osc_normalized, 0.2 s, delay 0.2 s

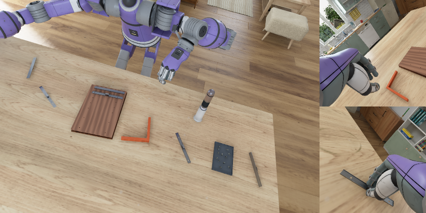R 552 -674 16, 0 0 -100, 57 -82 0, 8, tips 15 33 125, 23 55 126, 7 57 126, -10 41 62. L 488 295 293, 16 -6 -98, -93 33 -17, 15, tips 15 -32 124, 24 -62 126, 6 -62 125, -10 -40 66. Base. Camera 1074 359 902, -59 -6 -81, -27 95 13

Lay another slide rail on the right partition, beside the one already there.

[0.000, 0.000, 0.000, 0.000, 0.000, 0.000, 0.65, 0.000, 0.006, -0.006, 0.000, -0.010, -0.001, 0.000, -0.006, -0.004, 0.000, -0.004, 0.006, 0.000, 0.000, 0.000, 0.000, 0.000, 0.000, 0.69, 0.000, 0.000, 0.000, 0.000, 0.000, 0.000, 0.000, 0.000, 0.000, 0.000, 0.000, 0.000, 0.000, 0.000, 0.000]
